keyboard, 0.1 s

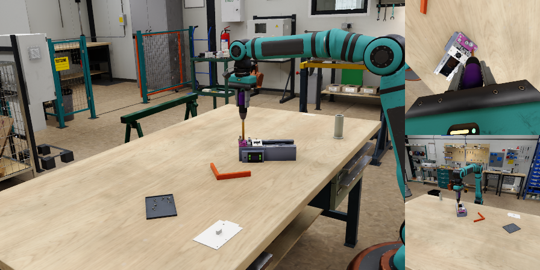R 151 374 1591, -1 100 0, -74 -1 67, 35. Base. Camera 1361, -1 30 95, 100 5 0

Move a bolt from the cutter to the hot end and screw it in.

> a2 r4 w1 x35
